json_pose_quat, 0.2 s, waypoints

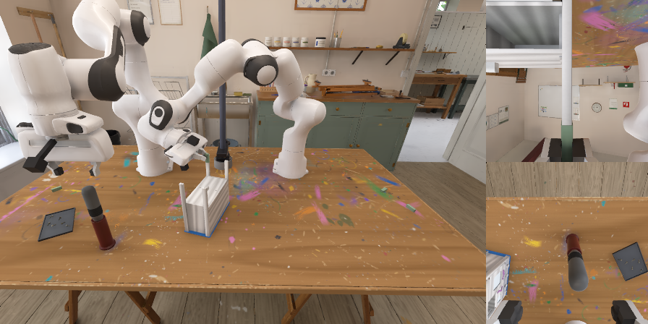R 607 -316 303, 0 0 -100, 0 -100 0, 80. L 307 -42 204, 25 89 -37, -96 27 0, 8. Camera 1107 108 591, -89 0 -45, -1 100 1
{"right": {"position": [0.607, -0.316, 0.303], "rotation": [0.001, -1.000, 0.000, 0.001], "gripper": 0.080}, "left": {"position": [0.307, -0.042, 0.204], "rotation": [0.449, -0.499, 0.659, 0.339], "gripper": 0.008}}

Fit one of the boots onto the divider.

{"left": {"position": [0.307, -0.042, 0.198], "rotation": [0.448, -0.499, 0.660, 0.338], "gripper": 0.000}}
